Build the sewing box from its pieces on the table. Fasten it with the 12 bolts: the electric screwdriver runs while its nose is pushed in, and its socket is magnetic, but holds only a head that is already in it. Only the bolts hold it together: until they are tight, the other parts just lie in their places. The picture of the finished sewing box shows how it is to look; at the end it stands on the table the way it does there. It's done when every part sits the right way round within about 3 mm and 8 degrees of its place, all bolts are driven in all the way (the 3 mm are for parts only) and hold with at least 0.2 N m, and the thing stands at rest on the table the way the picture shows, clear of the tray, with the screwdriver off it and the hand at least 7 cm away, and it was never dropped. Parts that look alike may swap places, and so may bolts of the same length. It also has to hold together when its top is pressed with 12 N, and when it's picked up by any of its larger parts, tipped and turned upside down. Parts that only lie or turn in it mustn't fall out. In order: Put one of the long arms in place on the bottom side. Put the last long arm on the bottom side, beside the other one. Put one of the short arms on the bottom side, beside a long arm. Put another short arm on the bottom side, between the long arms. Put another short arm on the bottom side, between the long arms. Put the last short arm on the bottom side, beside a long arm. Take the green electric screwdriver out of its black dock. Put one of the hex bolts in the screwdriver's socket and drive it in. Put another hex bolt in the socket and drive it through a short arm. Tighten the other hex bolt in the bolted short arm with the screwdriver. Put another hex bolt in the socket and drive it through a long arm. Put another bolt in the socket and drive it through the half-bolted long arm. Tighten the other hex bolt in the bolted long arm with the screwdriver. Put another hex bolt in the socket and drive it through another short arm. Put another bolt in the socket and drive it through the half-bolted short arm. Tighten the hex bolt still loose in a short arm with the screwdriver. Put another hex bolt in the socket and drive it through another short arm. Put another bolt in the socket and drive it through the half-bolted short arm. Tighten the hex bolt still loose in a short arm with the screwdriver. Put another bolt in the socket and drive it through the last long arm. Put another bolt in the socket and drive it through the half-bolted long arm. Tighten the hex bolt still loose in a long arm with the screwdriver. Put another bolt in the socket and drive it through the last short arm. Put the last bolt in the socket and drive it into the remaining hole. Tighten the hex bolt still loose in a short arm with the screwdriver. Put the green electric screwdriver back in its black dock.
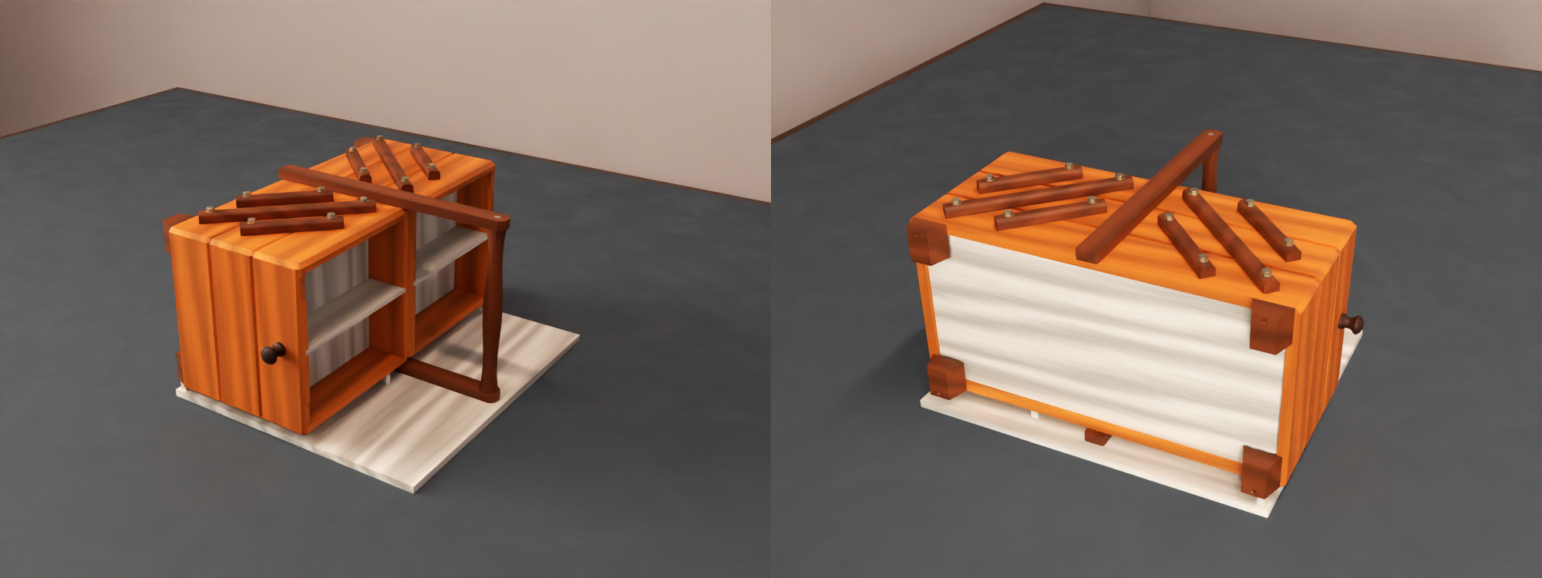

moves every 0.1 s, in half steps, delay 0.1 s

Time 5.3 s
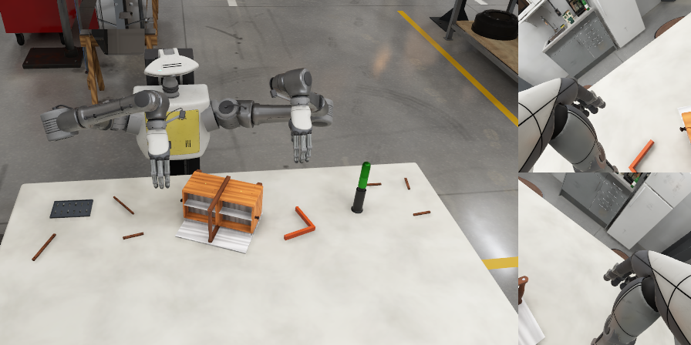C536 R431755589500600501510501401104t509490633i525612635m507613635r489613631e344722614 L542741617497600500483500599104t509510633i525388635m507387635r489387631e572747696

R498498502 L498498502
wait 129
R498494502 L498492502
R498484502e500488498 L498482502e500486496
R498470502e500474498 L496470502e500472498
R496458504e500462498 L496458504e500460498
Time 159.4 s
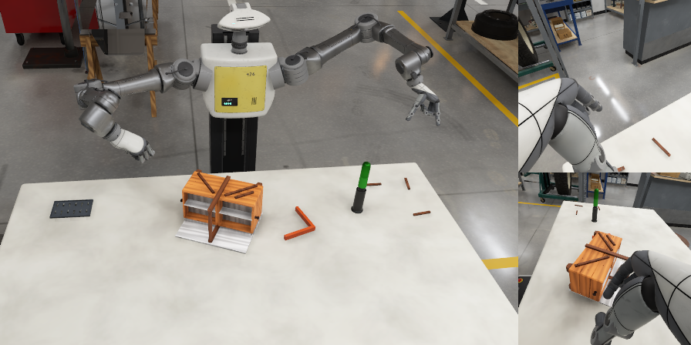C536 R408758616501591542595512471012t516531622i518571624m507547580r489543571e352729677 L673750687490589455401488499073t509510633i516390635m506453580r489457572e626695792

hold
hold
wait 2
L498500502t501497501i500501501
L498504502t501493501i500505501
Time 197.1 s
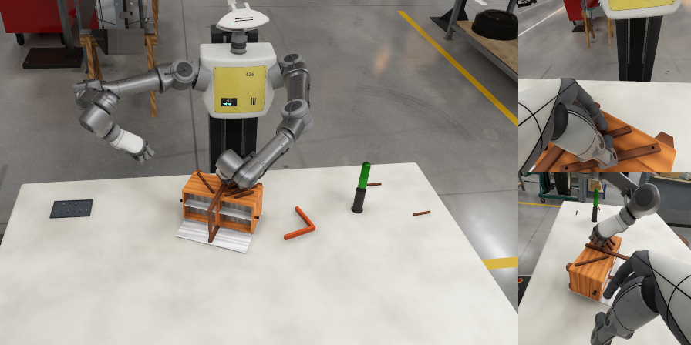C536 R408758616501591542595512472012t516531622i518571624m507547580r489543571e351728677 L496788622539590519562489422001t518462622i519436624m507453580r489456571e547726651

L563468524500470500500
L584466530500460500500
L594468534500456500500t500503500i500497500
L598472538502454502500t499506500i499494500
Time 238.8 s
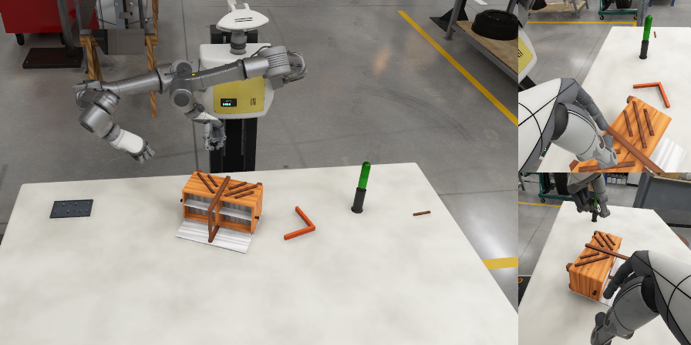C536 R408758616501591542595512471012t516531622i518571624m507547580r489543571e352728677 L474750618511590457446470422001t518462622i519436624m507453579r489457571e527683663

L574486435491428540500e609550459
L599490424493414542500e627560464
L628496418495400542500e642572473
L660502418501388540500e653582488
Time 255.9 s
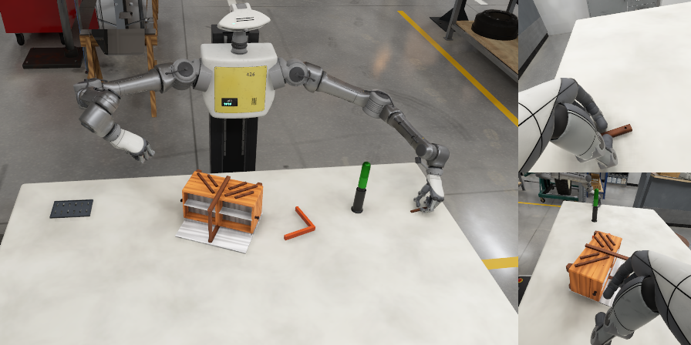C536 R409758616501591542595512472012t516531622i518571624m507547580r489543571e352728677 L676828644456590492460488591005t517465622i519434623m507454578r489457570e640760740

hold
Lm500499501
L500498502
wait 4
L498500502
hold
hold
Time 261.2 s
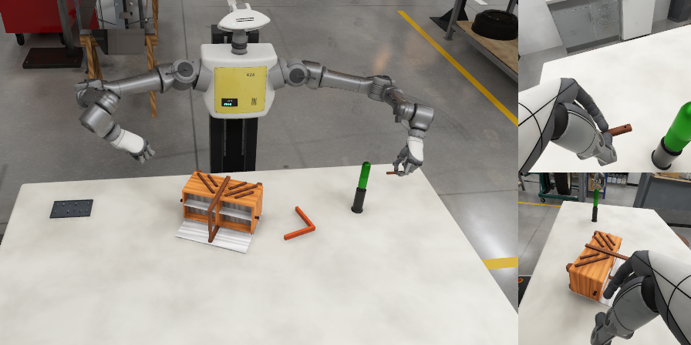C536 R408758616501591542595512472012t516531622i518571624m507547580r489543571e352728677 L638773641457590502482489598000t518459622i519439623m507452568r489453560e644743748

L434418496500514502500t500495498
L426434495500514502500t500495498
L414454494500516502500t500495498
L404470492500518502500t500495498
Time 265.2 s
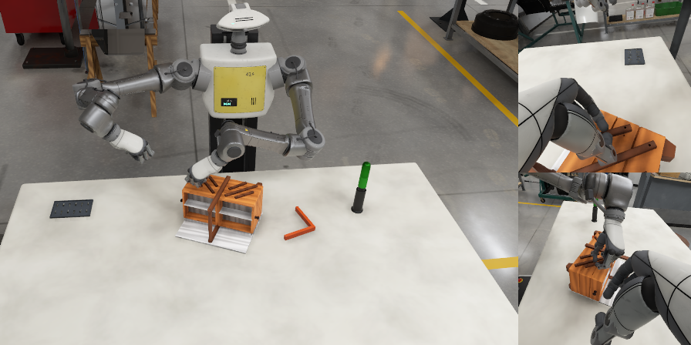C536 R408758616501591542595512472012t516531622i518571624m507547580r489543571e351728678 L458786624485590541584489553000t518459622i519439623m507452568r489453560e559760657

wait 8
L502500502
L504502502
L504506500500498500500
L506510500
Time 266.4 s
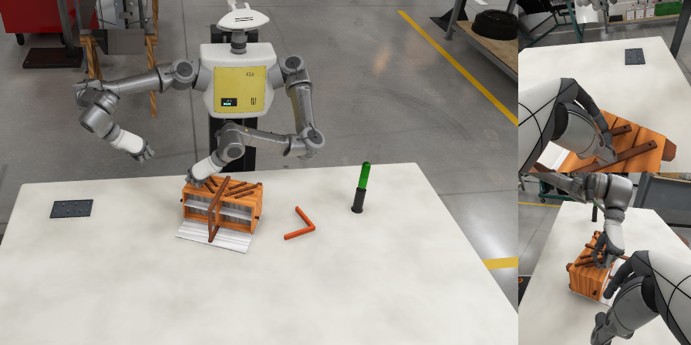C536 R408758616501591542595512472012t516531622i518571624m507547580r489543571e351727678 L458787624485590541584489553000t518459622i519439623m507452568r489453560e559760658

L506514500500498500500
L504514502
L502510504
L502506504
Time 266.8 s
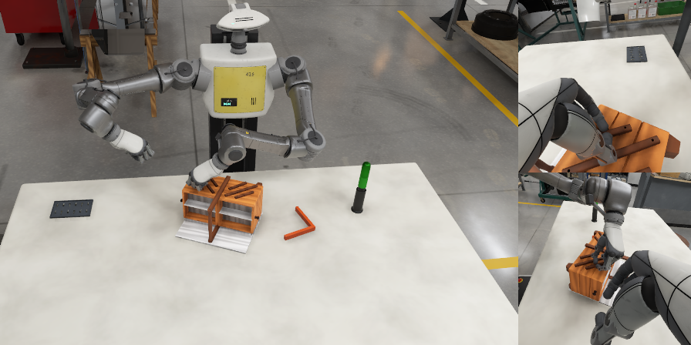C536 R408758616501591542595512472012t516531622i518571624m507547580r489543571e351727678 L459790624485590541583489554000t518459622i519439623m507452568r489453560e560762658

L502502502t500496499i500504498
Lt500499500i500501500
Lt500501500i500499500
hold
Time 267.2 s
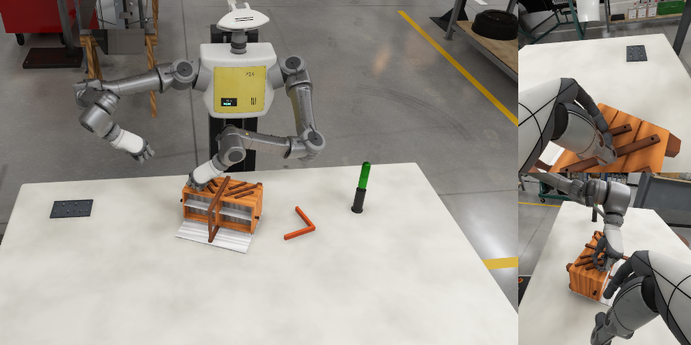C536 R408758616501591542595512472012t516531622i518571624m507547580r489543571e351728678 L459791624485590541583489554000t518459622i519439623m507452568r489453560e560762658

L502498502t500501500i500498500
L502496502t500501500
hold
Lt500502500m500501505r500502504
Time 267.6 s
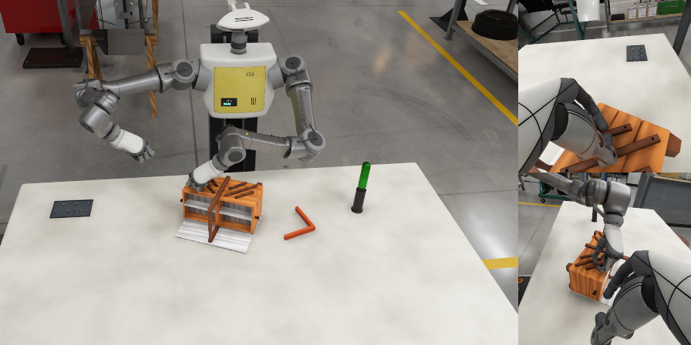C536 R408758616501591542595512472012t516531622i518571624m507547580r489543571e351728678 L459791624485590541583489554000t518460622i519437623m507452568r489453560e560762658

Lm500501506r500503507
Li500500501m500500506r500503507
Lm500500503r500501506
Lm500500502r500500504
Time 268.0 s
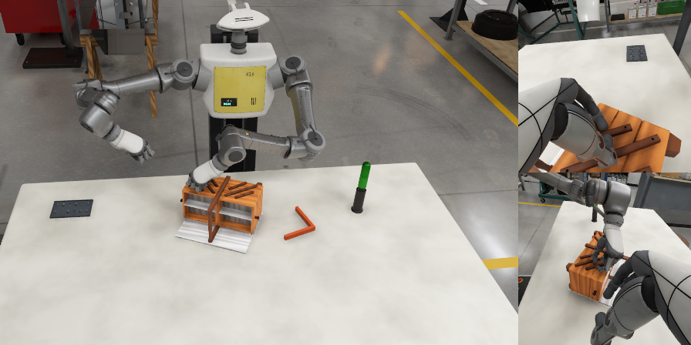C536 R408758616501591542595512472012t516531622i518571624m507547580r489543571e351727678 L459791624485590541583489554001t518462622i519437624m507452574r489456567e560762658

Lm500500502r500500503
Lm500500502
Lm500500502
Lm500500502
Lm500500502
Lm500500502
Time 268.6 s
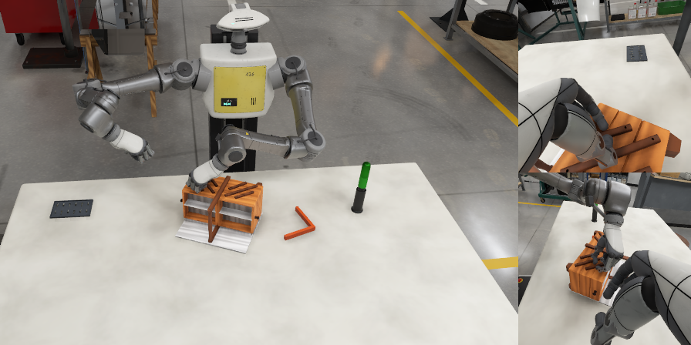C536 R408758616501591542595512472012t516531622i518571624m507547580r489543571e351727678 L459791624485590541583489554001t518462622i519437624m507453579r489456571e560762658

Lm500500502
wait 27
L502496504
L502492504
L504486504
L514480505500498500500
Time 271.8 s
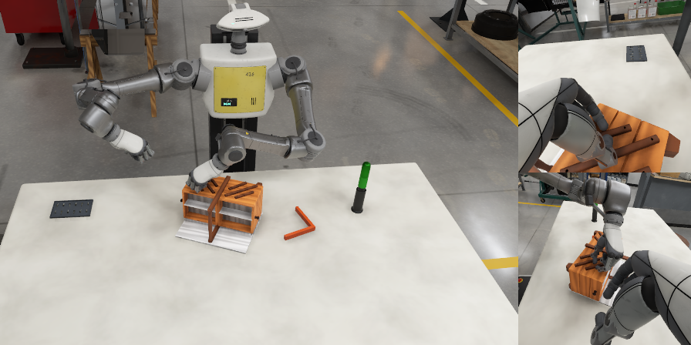C536 R408758616501591542595512472012t516531622i518571624m507547580r489543571e351727678 L459790624485590541583489554001t518462622i519437624m507453579r489456571e560762658

L538474508500494500500
L561468512500492500500
L581466513500490500500
L593466514500490500500t499502500i499498500
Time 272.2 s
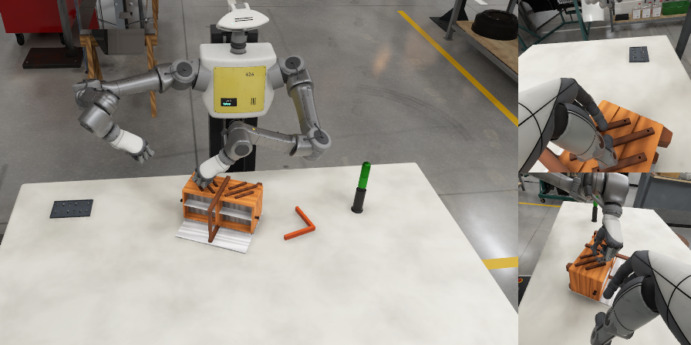C536 R408758616501591542595512471012t516531622i518571624m507547580r489543571e351727678 L468784626483590540580489559001t518462622i519437624m507453579r489456571e572761660

L597468516500490500500t499506500i499494500
L599470519502488500500t499507500i499493500
L599474519502488500500
L599478517502488500500
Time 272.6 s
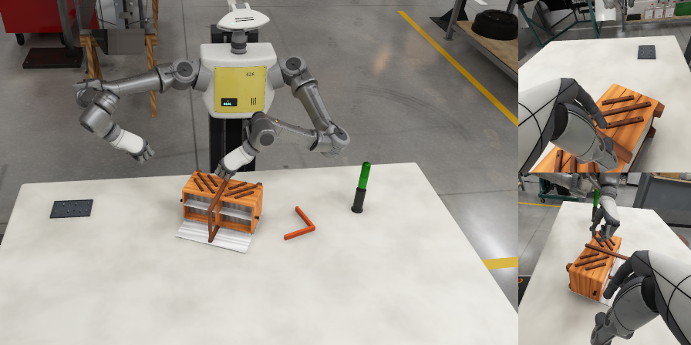C536 R408758616501591542595512471012t516531622i518571624m507547580r489543571e351728678 L489778629479590538575490566010t517468622i518431624m507453580r489456571e590761667

L599480517502488498500
L599482517502488498500
L601482517502488500500
L603482517502488500500
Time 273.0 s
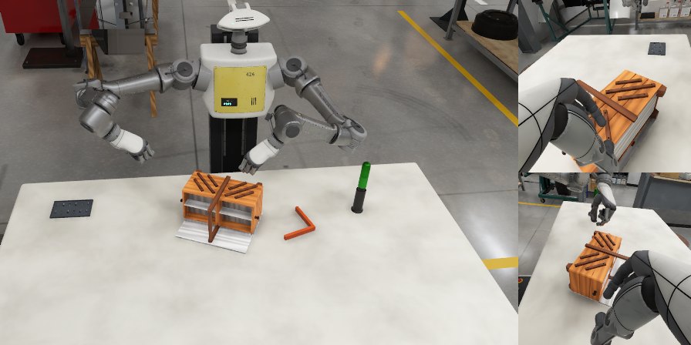C536 R408758616501591542595512471012t516531622i518571624m507547580r489543571e351728678 L510774633475590536568490573012t516469622i518430624m507453580r489456571e607759678

L601480515502488500500
L599478517500488500500e560488556
L601480519500488498500
L603484519502488498500
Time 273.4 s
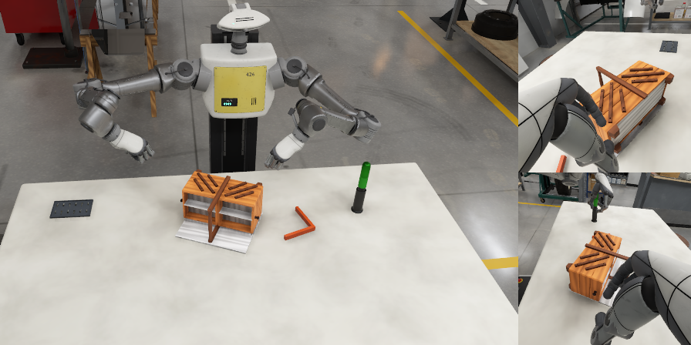C536 R408758616501591542595512471012t516531622i518571624m507547580r489543571e351728678 L531770636471590533560490579012t516469622i518430624m507453580r489456571e622756692

L605484519502488500500
L605484519502488500500
L605480519502488500500
L601480517500486500500
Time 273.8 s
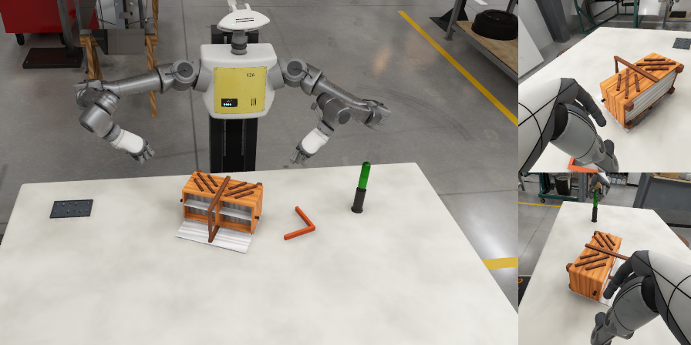C536 R408758616501591542595512471012t516531622i518571624m507547580r489543571e351728677 L556765640468590530552490585012t516469622i518430624m507453580r489456571e634750709

L599482517500486498500
L599482517502488498500
L599482517502488500500
L601482517500488500500
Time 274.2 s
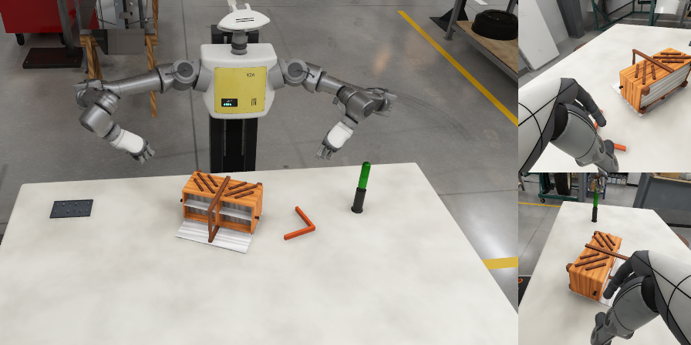C536 R408758616501591542595512471012t516531622i518571624m507547580r489543571e352728677 L574762643465590527544490589012t516469622i518430624m507453580r489456571e641744725

L601484519500488498500
L597484520502488498500e511480549
Re504504494 L589484516502488500500
L573486513500490500500e506484526
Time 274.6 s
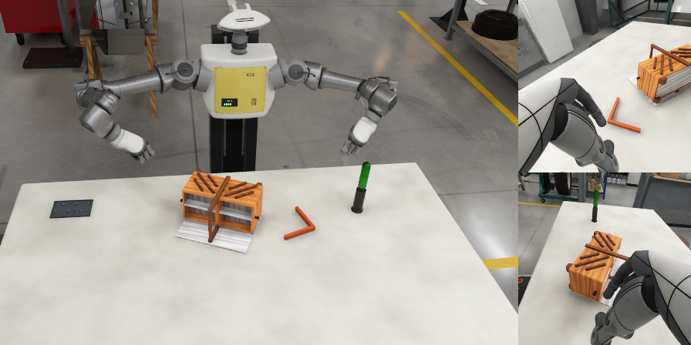C536 R408758616501591542595512471012t516531622i518571624m507547580r489543571e352728677 L595758647463590524535490593012t516469622i518430624m507453580r489456571e643740737

Re504508494 L548490507
L524490506500498498500
L508496505
hold
